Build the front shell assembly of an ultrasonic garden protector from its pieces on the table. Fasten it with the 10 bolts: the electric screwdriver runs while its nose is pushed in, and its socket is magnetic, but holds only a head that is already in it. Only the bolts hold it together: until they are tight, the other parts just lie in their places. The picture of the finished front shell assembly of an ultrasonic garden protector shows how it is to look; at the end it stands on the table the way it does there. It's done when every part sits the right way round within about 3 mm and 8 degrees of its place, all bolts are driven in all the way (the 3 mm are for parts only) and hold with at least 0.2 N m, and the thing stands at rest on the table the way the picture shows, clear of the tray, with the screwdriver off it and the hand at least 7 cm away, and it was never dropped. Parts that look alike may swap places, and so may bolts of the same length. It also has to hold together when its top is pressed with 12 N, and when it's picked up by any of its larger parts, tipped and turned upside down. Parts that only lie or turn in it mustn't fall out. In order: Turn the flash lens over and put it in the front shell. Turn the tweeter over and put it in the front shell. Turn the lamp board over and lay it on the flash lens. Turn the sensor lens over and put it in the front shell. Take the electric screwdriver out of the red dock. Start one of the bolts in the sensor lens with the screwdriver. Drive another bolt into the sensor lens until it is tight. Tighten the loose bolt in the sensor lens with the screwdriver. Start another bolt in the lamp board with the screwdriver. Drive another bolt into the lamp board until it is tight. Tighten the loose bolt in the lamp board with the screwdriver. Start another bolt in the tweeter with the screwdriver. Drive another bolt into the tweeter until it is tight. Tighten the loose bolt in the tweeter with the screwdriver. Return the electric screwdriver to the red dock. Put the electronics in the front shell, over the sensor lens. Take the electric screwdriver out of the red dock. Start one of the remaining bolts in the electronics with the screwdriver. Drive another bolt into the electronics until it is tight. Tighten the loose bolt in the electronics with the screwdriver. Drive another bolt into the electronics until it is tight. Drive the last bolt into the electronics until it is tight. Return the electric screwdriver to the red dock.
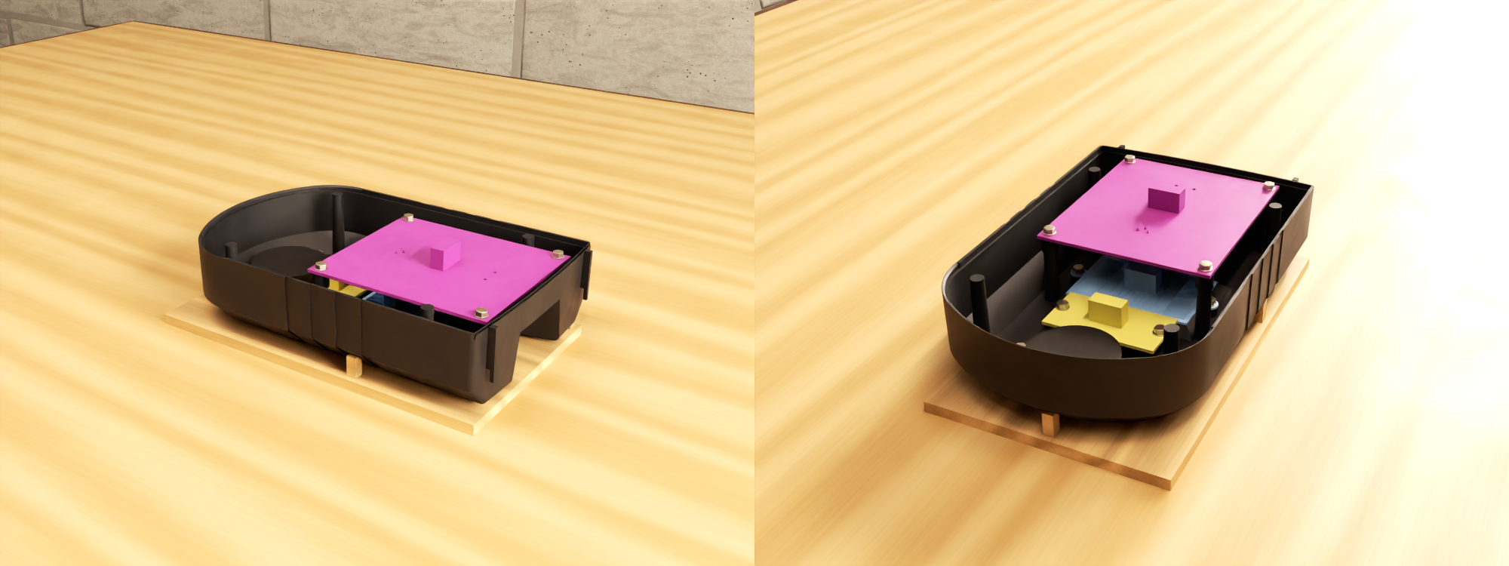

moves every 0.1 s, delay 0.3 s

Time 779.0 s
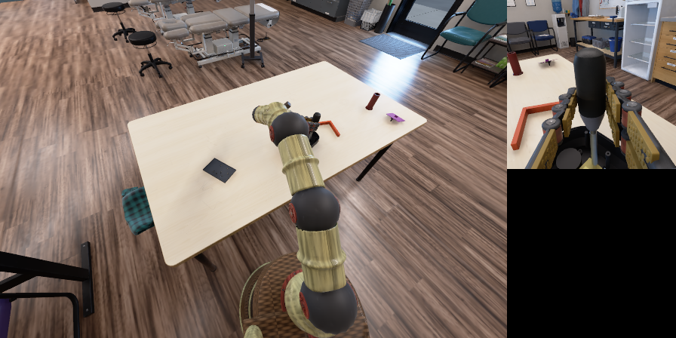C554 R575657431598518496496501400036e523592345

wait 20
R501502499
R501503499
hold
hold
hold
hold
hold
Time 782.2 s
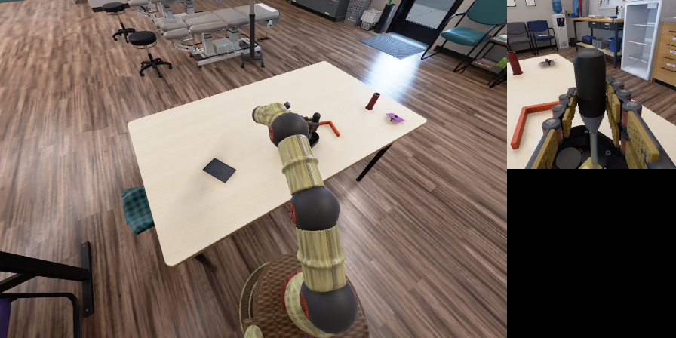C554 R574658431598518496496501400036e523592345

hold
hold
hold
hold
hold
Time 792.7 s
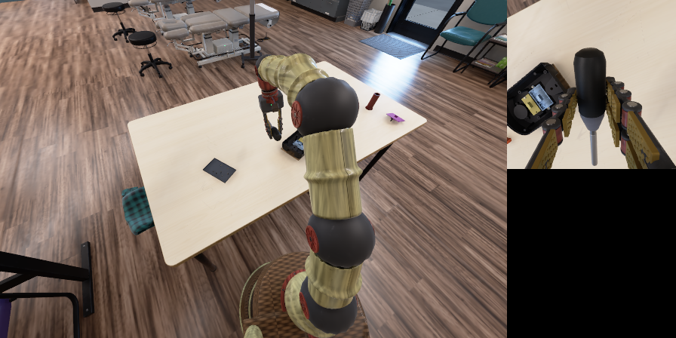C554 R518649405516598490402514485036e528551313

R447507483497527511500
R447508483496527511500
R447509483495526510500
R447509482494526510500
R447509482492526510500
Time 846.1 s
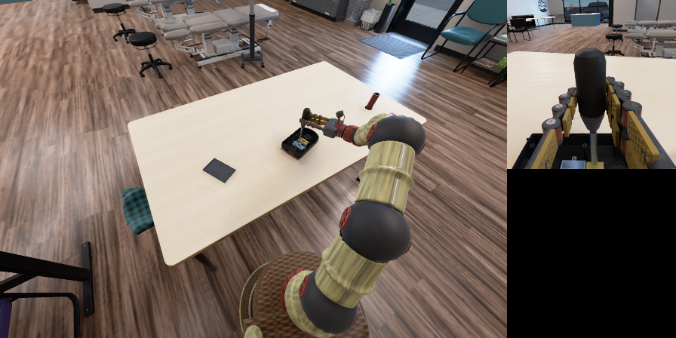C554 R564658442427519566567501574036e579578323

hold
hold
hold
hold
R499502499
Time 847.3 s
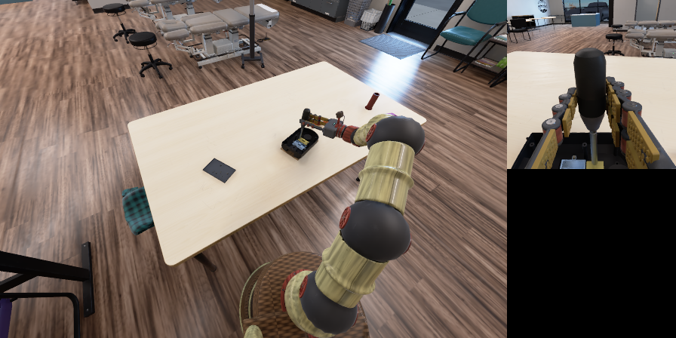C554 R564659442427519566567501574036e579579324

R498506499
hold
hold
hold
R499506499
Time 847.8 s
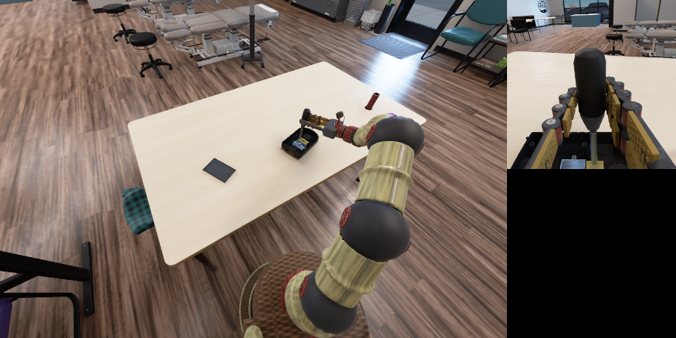C554 R564659443427519566567501574036e580579324

hold
hold
hold
hold
hold
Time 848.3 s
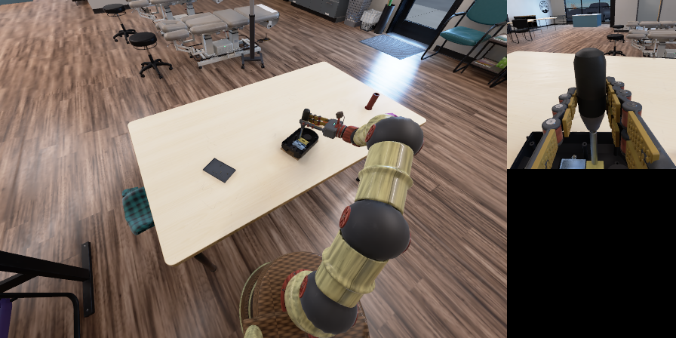C554 R564659443426518565566501575036e580580325

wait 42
R498502498
R498498499
R496496501499500497500
R493497504496500495500
R488499507494501492500
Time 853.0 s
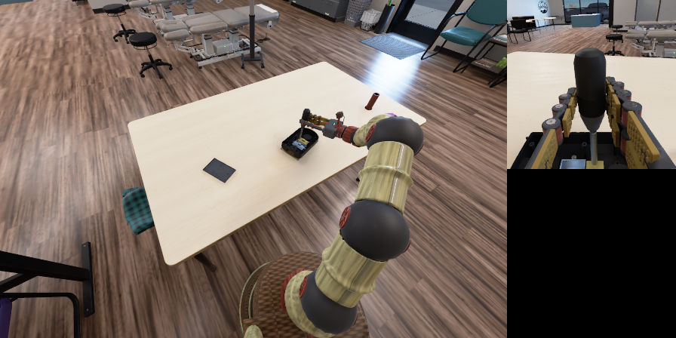C554 R564659443427518566567501574036e580579324

R485500510492501490500
R482501512490500488500
R481503515489500487500
R481505515488500487500
R482505515490500487500
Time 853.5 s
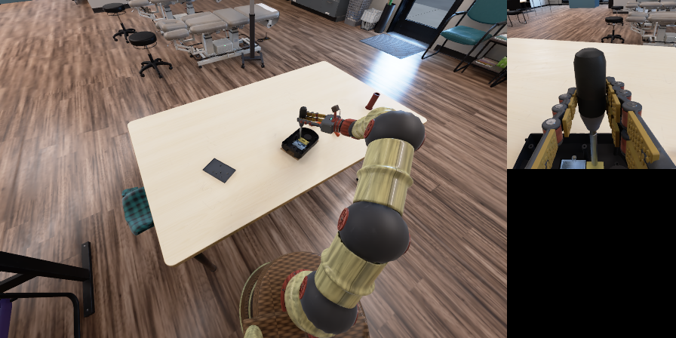C554 R560658445430532564568501574036e575574322

R484505512492500489500
R486505511494500491500
R490503508496500493500
R493501506498500496500
R495494504500500498500
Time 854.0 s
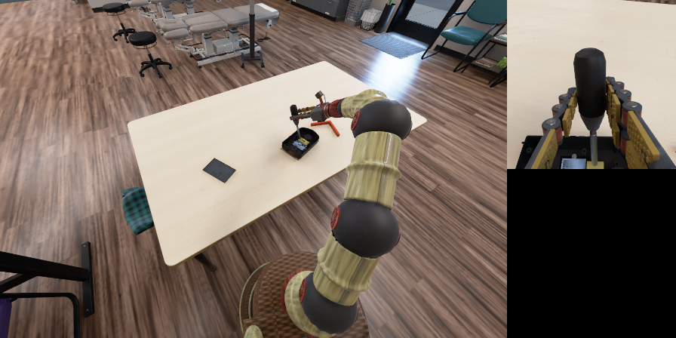C554 R553661452441561553568501574036e566569326

R495487503
R492477505
R490472506
R490473507
R492479505
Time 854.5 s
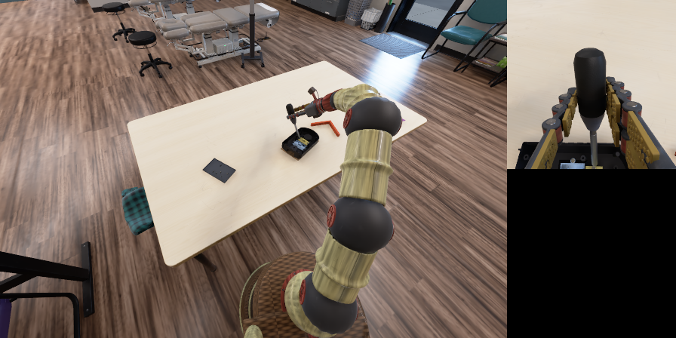C554 R549662455446568550568500574036e563569327

R498486500501501501500
R504490494503502502500
R511488487505503503500
R516485482506504505500
R522483477508505506500
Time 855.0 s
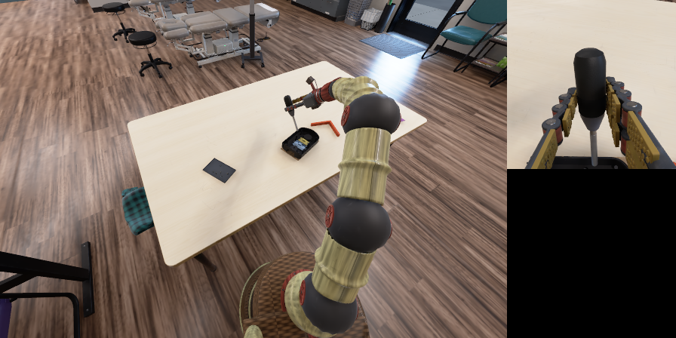C554 R546652458446568550568500573036e561567326

R527483473510506508500
R530485469512507510500
R532489466512507511500
R533496464513507511500
R533501464513507512500
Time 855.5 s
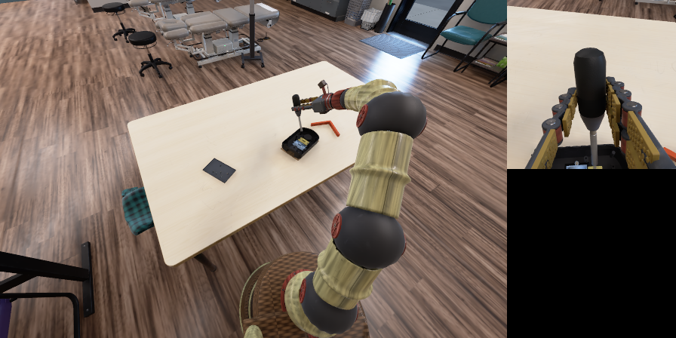C554 R555646450445555562574498567036e564560316

R530505468512506511500
R526506473510504510500
R517505481507502507500
R510504488505502504500
hold
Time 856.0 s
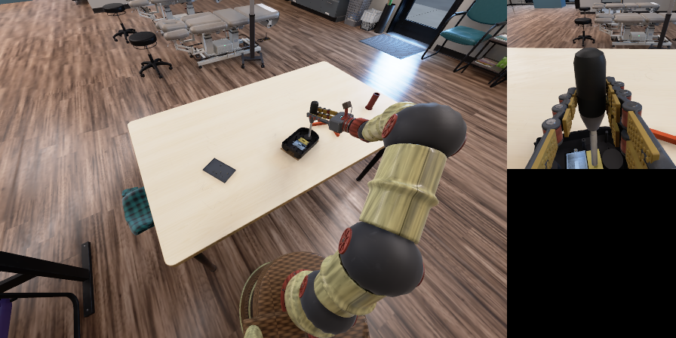C554 R571644433446528579582499557036e572559305

R499498497
hold
hold
R500498499
hold
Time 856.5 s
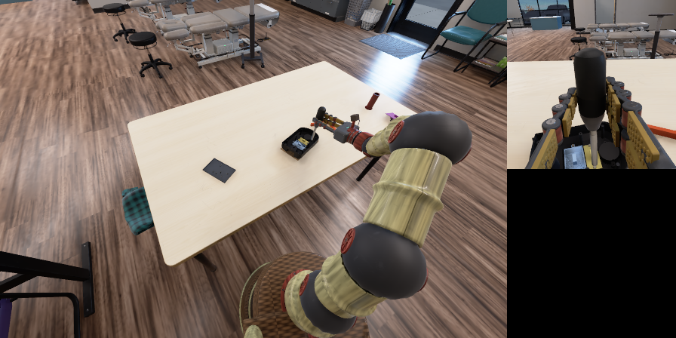C554 R576646428447519582584501554036e575561304

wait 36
R499497499
hold
hold
hold
hold
hold
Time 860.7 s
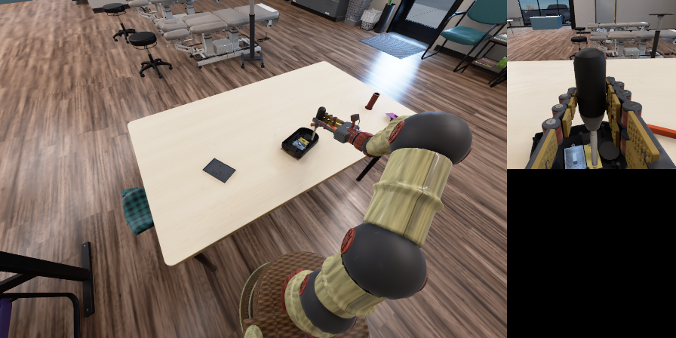C554 R576647428446519582584501554036e575561304

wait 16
R498498500
R497499502
R495500505
R493503508
R493506508
R495511505
R498514501
R499514499
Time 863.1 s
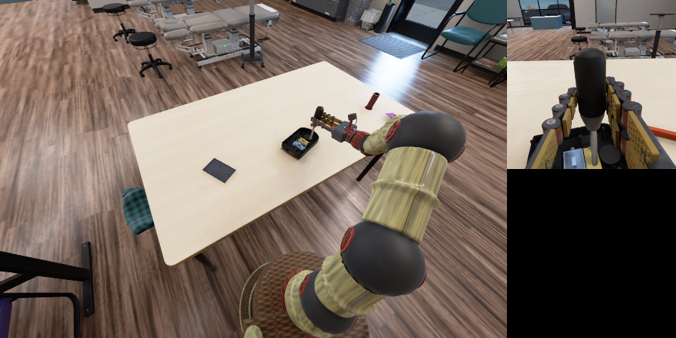C554 R574648431446519582584501555036e575563306

R499511498
R499506499
R499501499
hold
hold
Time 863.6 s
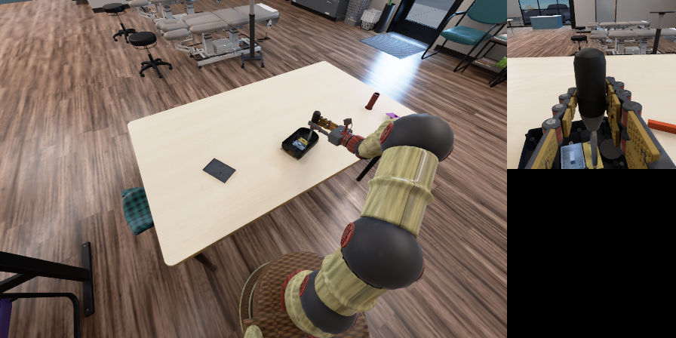C554 R574655432446519582584501554036e576567310

hold
R500498499
hold
hold
hold
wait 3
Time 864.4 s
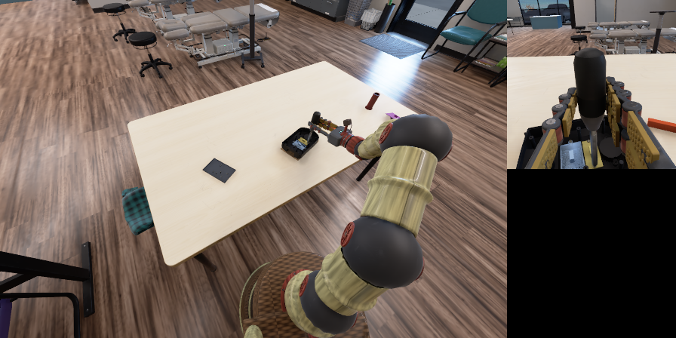C554 R574656432446519582584501554036e576568310

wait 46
R499498498
R499499498
hold
R499499499
R499499499
R499500499
hold
R499499499
R499498499
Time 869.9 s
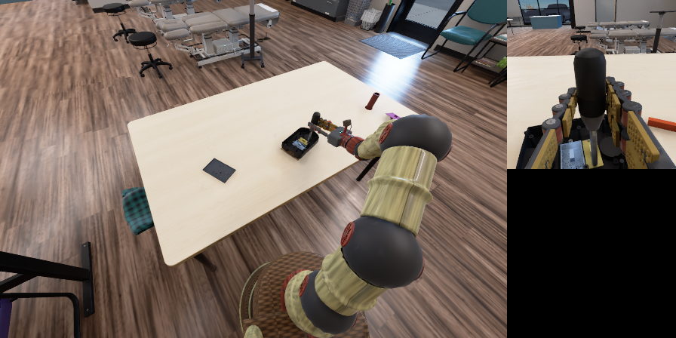C554 R574657432446519582584501554036e576568310

hold
hold
hold
hold
hold
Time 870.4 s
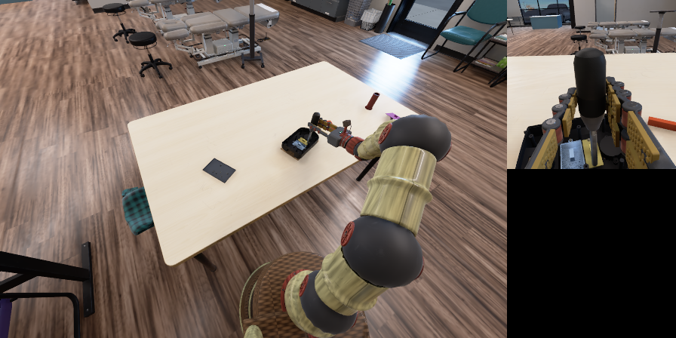C554 R574657432446519582584501554036e577568311

hold
hold
hold
R499500499
R499503499
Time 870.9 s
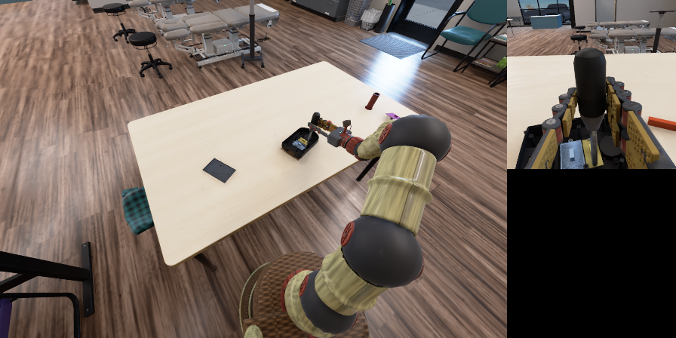C554 R574657432446519582584501554036e576568311

R499505499
R499505499
R499504499
R499505499
R499504499
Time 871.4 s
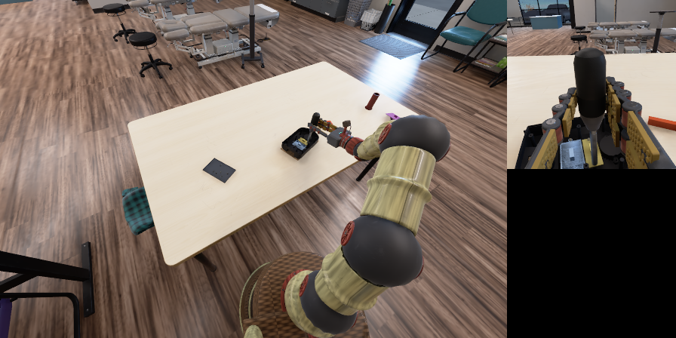C554 R574658432446519582584501554036e577569312

R499504499
R499504499
R499505499
hold
R498506499
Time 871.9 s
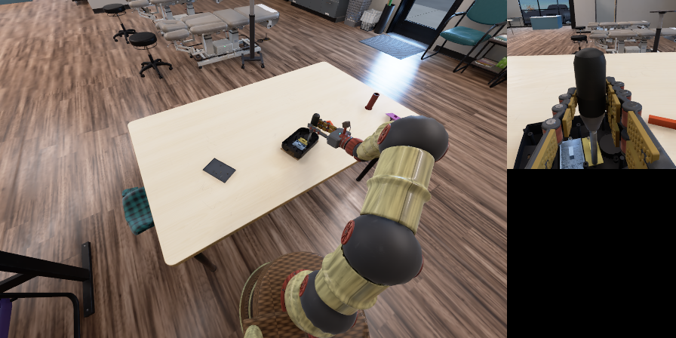C554 R574659433446518582584501555036e577570312

hold
hold
hold
hold
hold
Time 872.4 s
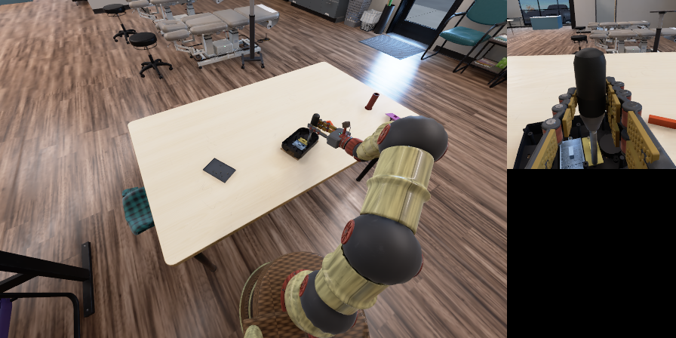C554 R574659433446518582584501555036e577570313

hold
hold
hold
R499505499
hold
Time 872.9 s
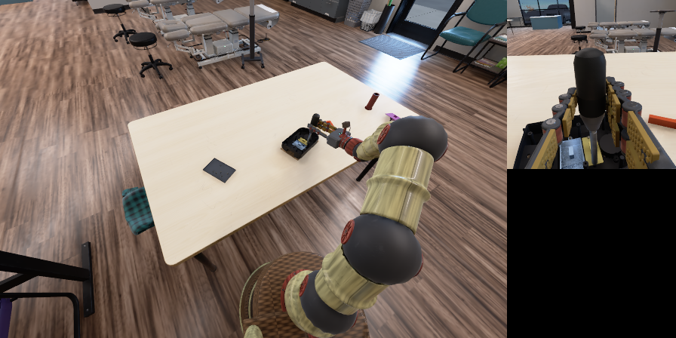C554 R574659433446519582584501555036e577570313

hold
hold
hold
R498506499
hold
